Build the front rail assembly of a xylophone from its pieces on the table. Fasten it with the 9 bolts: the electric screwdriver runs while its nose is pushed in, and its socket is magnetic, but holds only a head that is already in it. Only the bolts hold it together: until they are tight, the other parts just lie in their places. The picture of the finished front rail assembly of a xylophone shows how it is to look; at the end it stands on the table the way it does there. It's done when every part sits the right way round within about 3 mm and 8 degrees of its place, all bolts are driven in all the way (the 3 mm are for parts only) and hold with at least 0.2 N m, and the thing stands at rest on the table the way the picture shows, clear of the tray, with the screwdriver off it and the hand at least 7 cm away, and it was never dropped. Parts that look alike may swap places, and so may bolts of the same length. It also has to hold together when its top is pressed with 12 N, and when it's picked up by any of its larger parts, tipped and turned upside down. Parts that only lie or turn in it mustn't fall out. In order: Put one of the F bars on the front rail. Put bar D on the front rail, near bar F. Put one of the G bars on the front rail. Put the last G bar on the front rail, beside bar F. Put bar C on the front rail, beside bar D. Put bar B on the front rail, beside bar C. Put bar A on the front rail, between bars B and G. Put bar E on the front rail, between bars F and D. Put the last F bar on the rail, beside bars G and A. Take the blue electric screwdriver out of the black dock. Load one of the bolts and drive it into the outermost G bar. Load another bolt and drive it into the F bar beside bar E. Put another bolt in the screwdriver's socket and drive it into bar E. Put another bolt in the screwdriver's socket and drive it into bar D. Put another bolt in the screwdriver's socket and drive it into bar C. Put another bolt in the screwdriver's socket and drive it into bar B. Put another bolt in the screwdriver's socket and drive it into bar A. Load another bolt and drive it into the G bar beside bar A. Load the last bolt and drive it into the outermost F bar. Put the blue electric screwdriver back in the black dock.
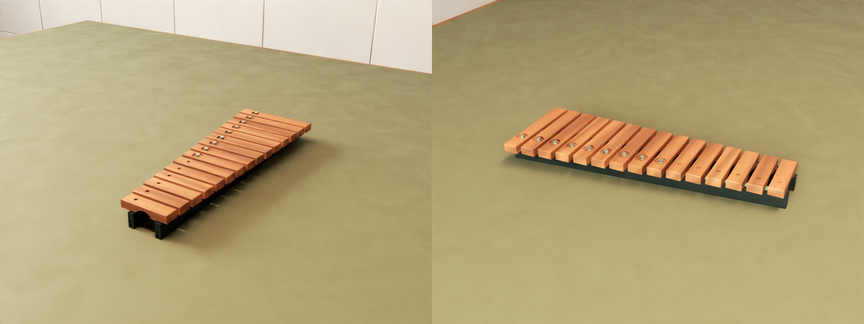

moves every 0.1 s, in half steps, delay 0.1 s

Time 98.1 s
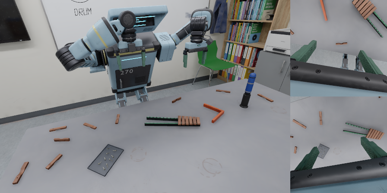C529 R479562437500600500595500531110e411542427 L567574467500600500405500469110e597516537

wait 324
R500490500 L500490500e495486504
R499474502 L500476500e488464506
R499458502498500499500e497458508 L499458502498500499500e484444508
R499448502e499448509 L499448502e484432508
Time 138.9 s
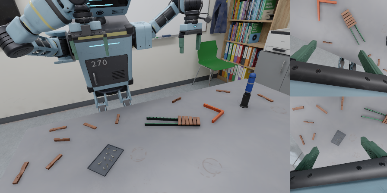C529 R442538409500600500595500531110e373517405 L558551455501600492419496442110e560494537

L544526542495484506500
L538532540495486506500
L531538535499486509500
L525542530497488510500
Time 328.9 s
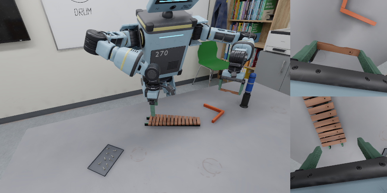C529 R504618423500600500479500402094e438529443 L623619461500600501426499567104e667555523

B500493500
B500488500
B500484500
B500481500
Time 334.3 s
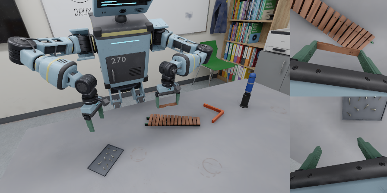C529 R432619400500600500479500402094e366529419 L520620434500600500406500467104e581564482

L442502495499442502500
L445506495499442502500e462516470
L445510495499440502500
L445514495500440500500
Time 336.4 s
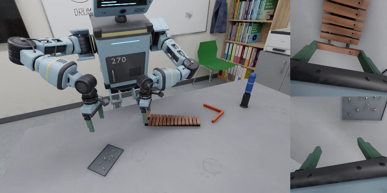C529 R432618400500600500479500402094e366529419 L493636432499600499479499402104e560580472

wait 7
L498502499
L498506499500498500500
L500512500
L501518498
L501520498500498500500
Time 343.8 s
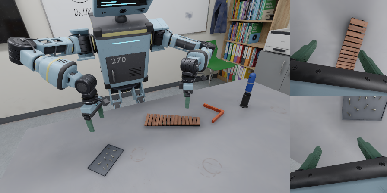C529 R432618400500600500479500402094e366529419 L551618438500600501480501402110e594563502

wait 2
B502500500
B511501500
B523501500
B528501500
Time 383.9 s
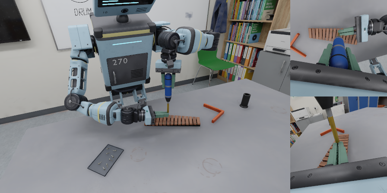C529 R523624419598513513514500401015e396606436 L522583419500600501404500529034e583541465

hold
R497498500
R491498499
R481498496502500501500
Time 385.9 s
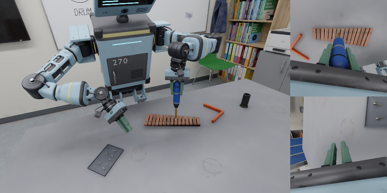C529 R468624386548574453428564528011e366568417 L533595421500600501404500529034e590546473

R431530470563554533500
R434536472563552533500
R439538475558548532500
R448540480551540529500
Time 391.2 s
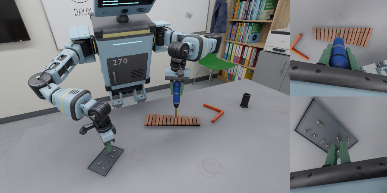C529 R447640378499600500450499587009e380567410 L533594421500600501404500529034e590546473

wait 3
R499502502 L500500500
R497506500 L501506498
R496512499 L502510497
R495516496501500498500 L501512498
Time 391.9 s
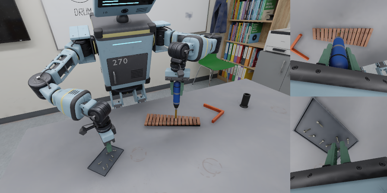C529 R447641378499600500450499587009e380567410 L533596420500600500404500529034e590547473

R497516498 L501510498
R498514499 L500506500
R500512500 L500502500
R500510500 L500500497
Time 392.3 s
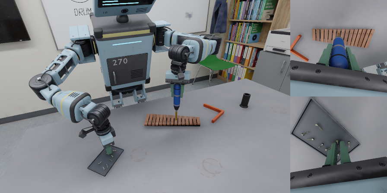C529 R446644378500600501450499587009e380569411 L533598420500600501404500529034e589548473

L501500498
R498502499
R498500499498500499491 L500498503
L500498503
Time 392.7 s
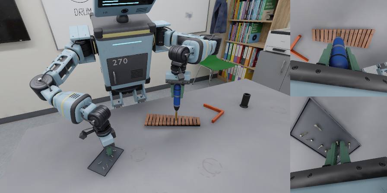C529 R446645378500600501450499587009e380569411 L534598420500600501404500529034e589548473

R500500500500500500500 L499498502
L497498500
L496498499
L498498496
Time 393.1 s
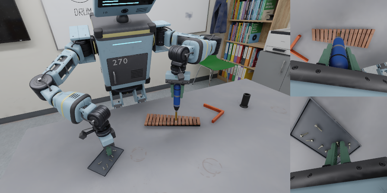C529 R446645377500600500450500587002e380569411 L533598420500600501404500529034e589548473

L501500498
hold
hold
L502500501
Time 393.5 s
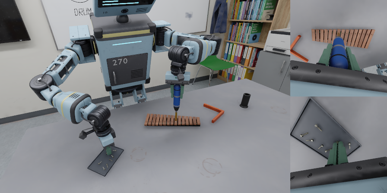C529 R446645377500600500450500587002e380569411 L533599420500600500404500529034e589548473

hold
hold
hold
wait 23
R500496500
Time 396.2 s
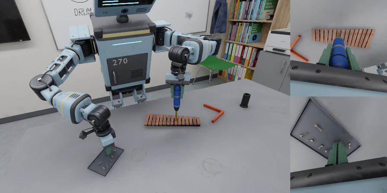C529 R446645377500600500450500587002e380569411 L534599420500600501404500529034e589548473

R502488501500498500500
R510476507497492498500e494484495 L498500499
R521466515495482494500
R538458525490466490500 L499500502
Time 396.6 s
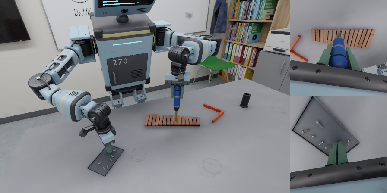C529 R448640379502600498444503583002e378567410 L533599420500600501404500529034e589549473

R555454537485452484500 L499500502
R569456548478440482500 L499502502
R579460555472432480500 L500502500
R584470558468430482500
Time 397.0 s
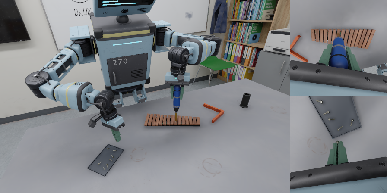C529 R463631389518597487417523550002e378565410 L533600420500600501404500529034e589549473

R582480557466432485500e522500494 L500498497
R582488557465436487500 L501498498
R585494559461438489500
R588498563457438491500 L500500503
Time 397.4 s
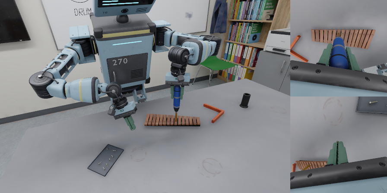C529 R481628401537589475407538497002e384567409 L533600420500600501404499529034e589549473

R589494564451436492500 L500500503
R588494563447440494500 L499500502
R584496561448446497500 L497500500
R583496560447450499500 L496500499
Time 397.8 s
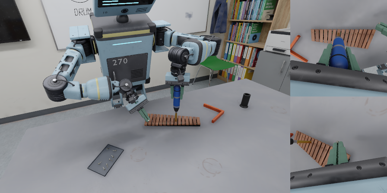C529 R500627415555576464423529444002e399571408 L533600420500600500404500529034e589549473

R584498558444452499500 L498500496
R575504547451460499500
R562512530463472500500 L502502497
R549520511477484501500 L503502500
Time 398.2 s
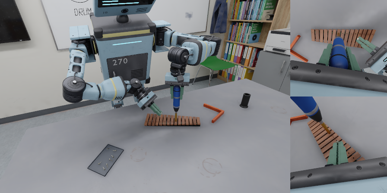C529 R516628425567562458444504417002e415575410 L533600420500600501404500529034e589549472

R538528495488492499500
R529532487 L500502503
R522530486
R514524491
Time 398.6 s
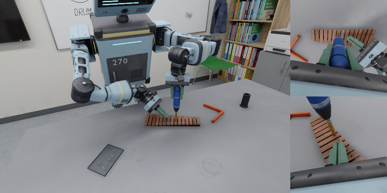C529 R523634424568559457447500415002e421578413 L533600420500600501404500529034e589549473

R509518494 L500502500
R505512496
R501510498e504498498
R497508500
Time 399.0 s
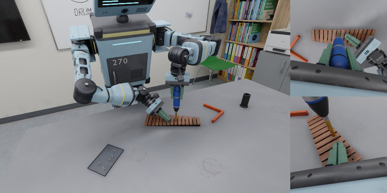C529 R525637423569558457447500415002e422579414 L533600420500600500404500529034e589549473

R497510500
L501502498
hold
hold
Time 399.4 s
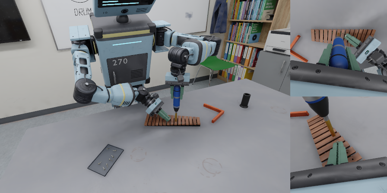C529 R525637423569558457447500415002e422579413 L533600420500600501404500529034e589549473

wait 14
L500506500
L500510500
L501512498
L501512498
hold
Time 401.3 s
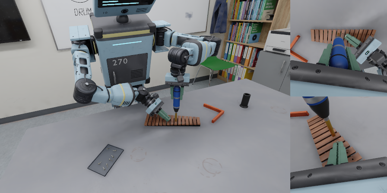C529 R525637423569558457447500415002e422579413 L533601420500600501404500529034e589550473

L500510500
hold
hold
hold
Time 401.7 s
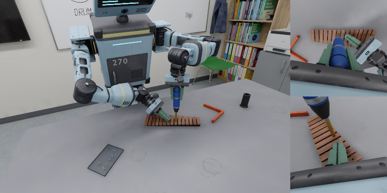C529 R525637423569558457447500415002e422579413 L533601420500600501404500529034e589550473

L501510498
hold
L500510500
L500510500
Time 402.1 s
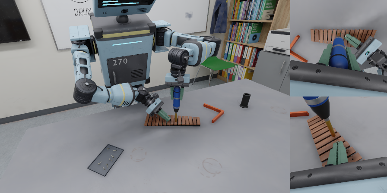C529 R525637423569558457447500415002e422579413 L533601420500600501404500529034e589550473

hold
hold
L501510498
hold
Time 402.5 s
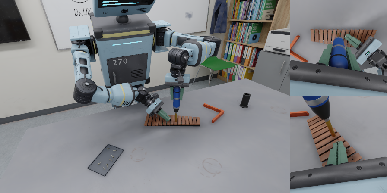C529 R525637423569558457447500415002e422579413 L533602420500600501404500529034e589550473

hold
L500510500
hold
hold
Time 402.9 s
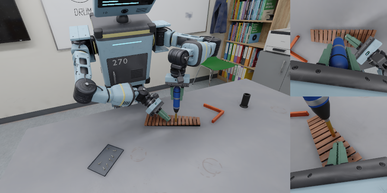C529 R525637423569558457447500415002e422579413 L533602420500600501404500529034e589550473

L501510498
hold
hold
L500510500
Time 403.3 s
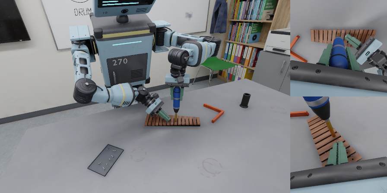C529 R525637423569558457447500415002e422579413 L533602420500600501404500529034e589550473

hold
L500510500
hold
L501510498
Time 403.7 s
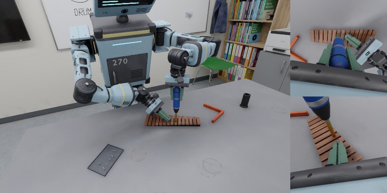C529 R525637423569558457447500415002e422579413 L533602420500600501404500529034e589550473

hold
L500510500
hold
L500510500
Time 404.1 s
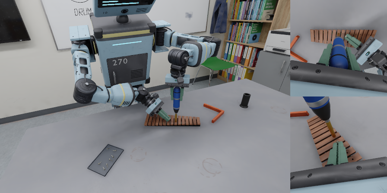C529 R525637423569558457447500415002e422579413 L533602420500600501404500529034e589550473

hold
L501510498
hold
hold
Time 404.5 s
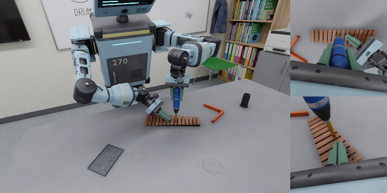C529 R525637423569558457447500415002e422579413 L533602420500600501404500529034e589550473

L500510500
hold
L500510500
hold
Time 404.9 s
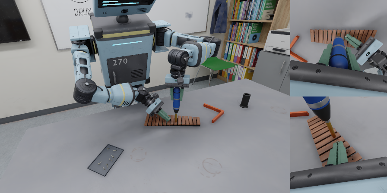C529 R525637423569558457447500415002e422579413 L533603420500600501404500529034e589551473

hold
hold
hold
hold
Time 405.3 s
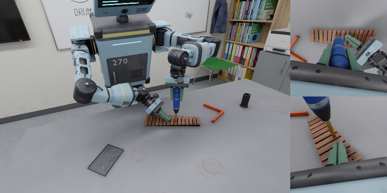C529 R525637423569558457447500415002e422579413 L533603420500600500404500529034e589551473

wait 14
L501506498
L501502498
L500496500
L500490500e502488501
L500484500
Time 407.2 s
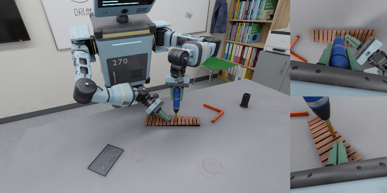C529 R525637423569558457447500415002e422579413 L533602420500600500404500529034e589550473

L500470500
L500458500
R497508500 L500448500
R497502500 L498440499
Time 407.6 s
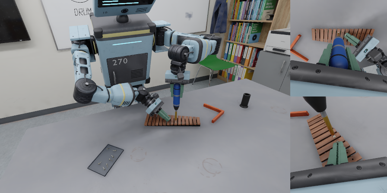C529 R525637423569558457447500415002e422578414 L533595420500600500404500529034e589546472

R492492504498500499500 L492438501
R487480508494500491500 L481442506
R479468512488500479500 L467454511
R473462517481500469500 L457466516
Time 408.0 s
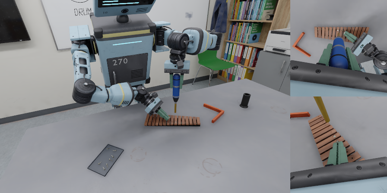C529 R523634424571554455447500415002e418580413 L530582421500600500404500529034e588540470

R472460519475500462500 L454474516e481480479
R475462514473500458500 L455478514
R484470508479500465500 L463484513
R498484503486500475500 L476490510
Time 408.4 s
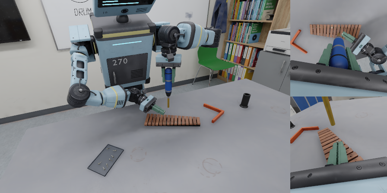C529 R517626427582524449447500415002e409588417 L521577424500600500404500529034e584537465

R508494496492500487500 L488494503
R512500494
R509500494 L500498500
hold
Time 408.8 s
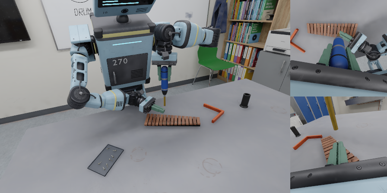C529 R519624427584515448447500415002e410589418 L518576425500600500404500529034e583537465

hold
hold
hold
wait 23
L499502502
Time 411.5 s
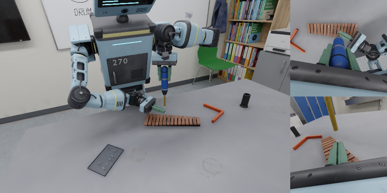C529 R519624426584515448447500415002e410589418 L518576425500600500404500529034e583537465

L499508502
L499516504
L499520504
L499520504
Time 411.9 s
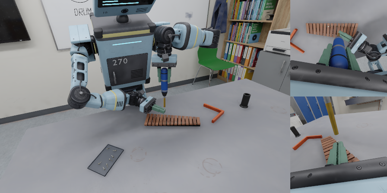C529 R519624426584515448447500415002e410589418 L518580426500600500404500529034e583539465

L500516503
L500510503
L500506500
hold
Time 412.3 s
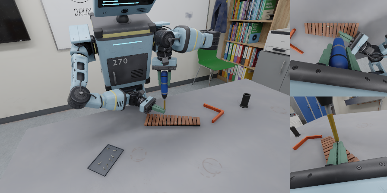C529 R519624426584515448447500415002e410589418 L518583426500600500404500529034e583540465

L498500499
L499500502
hold
R500498500 L502500501
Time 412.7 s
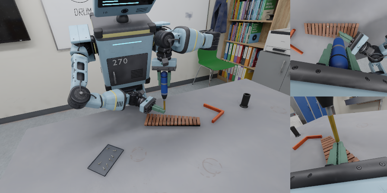C529 R519624426584515448447500415002e410589418 L518583426500600500404500529034e583541465

L503500500
L502500501
hold
L498500503
